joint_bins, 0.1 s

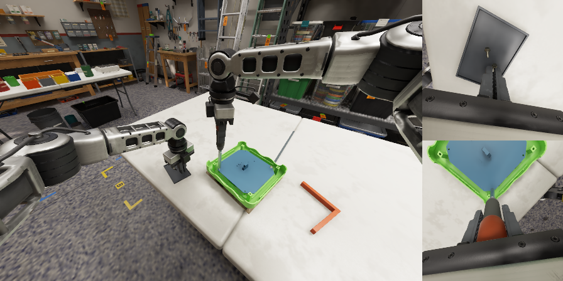R joints 111 20 -109 81 111 -83 146, 494 -78 212, 1 0 -100, -100 0 -1, 35. L joints 80 14 -99 63 86 -75 -87, 532 71 15, 1 0 -100, 67 -74 0, 3. Torso joints 357. Base. Head -6 38. Camera 126 -9 483, 78 -8 -62, -10 -99 0

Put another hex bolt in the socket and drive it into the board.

128 128 128 128 128 128 128 1 128 128 128 128 128 128 128 12 128 128 128 128 128 128
